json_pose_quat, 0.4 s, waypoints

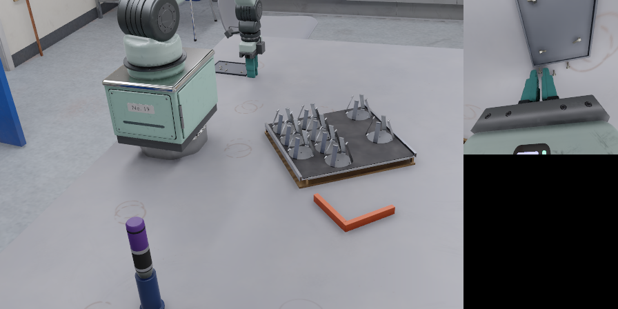R 74 479 12, 0 0 -100, 5 100 0, 11. Camera 714 -1230 812, -34 78 -52, 93 36 -7
{"arm": {"position": [0.074, 0.479, 0.012], "rotation": [0.002, -0.027, -1.000, 0.000], "gripper": 0.011}}

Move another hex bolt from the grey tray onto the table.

{"arm": {"position": [0.071, 0.481, 0.028], "rotation": [0.001, -0.020, -1.000, -0.001], "gripper": 0.024}}
